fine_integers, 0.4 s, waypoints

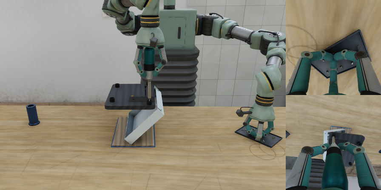R 633 -99 287, -1 -1 -100, -38 -93 1, 23, tips 0 -19 146, 18 11 146, -16 9 146. L 578 324 0, 0 -1 -100, -77 -64 0, 1, tips 0 10 130, 7 -5 129, -6 -3 129. Base. Camera 1416 -90 515, -93 -4 -37, -4 100 -1
63279,-9923,28690,30731,-6009,-104,2296,0,-1890,14596,1832,1122,14579,-1566,899,14619,57837,32358,24,28380,-13355,114,108,0,974,12994,730,-465,12918,-649,-319,12861,0,0,0

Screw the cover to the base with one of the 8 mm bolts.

63259,-9877,28669,28374,-13549,-75,835,200,610,13096,-1349,-990,12079,1133,-600,12717,57801,32415,-48,28385,-13350,92,0,0,755,12913,333,-250,12818,-432,-225,12913,-3,-6,0
